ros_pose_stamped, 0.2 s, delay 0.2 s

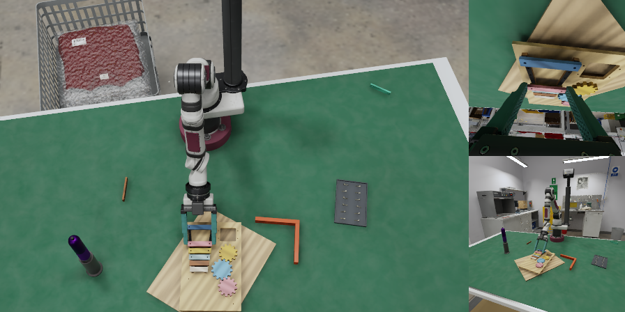R 405 -68 55, 63 -10 -77, 16 99 0, 69. Camera 978 -49 1504, -50 7 -87, 16 99 -1
pose: {position: {x: 0.4046, y: -0.0682, z: 0.0545}, orientation: {x: 0.075, y: 0.938, z: -0.026, w: 0.338}}
gripper: {position: 0.0685}

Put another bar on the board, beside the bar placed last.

pose: {position: {x: 0.4038, y: -0.0687, z: 0.0515}, orientation: {x: 0.079, y: 0.938, z: -0.028, w: 0.336}}
gripper: {position: 0.0607}
